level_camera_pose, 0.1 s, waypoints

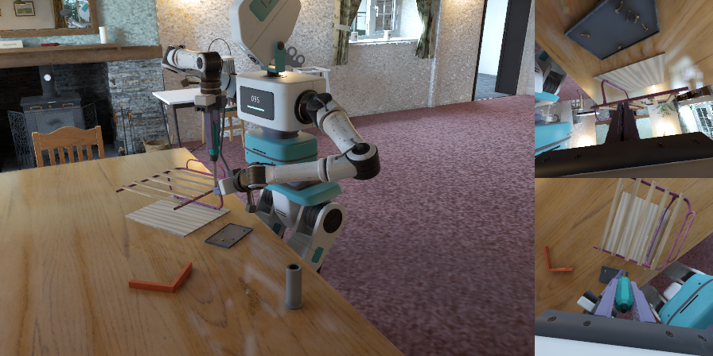R -182 418 1457, -1 100 1, 40 0 92, 28. L -175 578 1446, -53 45 72, -80 0 -60, 2. Base. Camera 1477, -1 35 94, 100 2 0
R455605614499600501540500592028 L456644612447545572420500440002 B500500500

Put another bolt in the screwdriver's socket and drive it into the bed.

R455605614500600500540500592000 L456644612446544572420500440012
